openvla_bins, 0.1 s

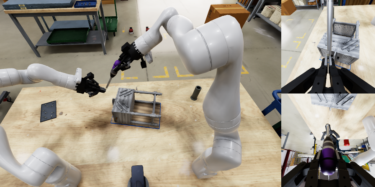R -112 -135 692, -75 45 48, 5 76 -65, 33. L -227 -22 816, 76 22 61, 22 80 -56, 2. Camera 821, 0 -63 -77

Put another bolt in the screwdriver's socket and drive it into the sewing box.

126 128 130 128 128 128 65 128 128 128 128 128 128 0
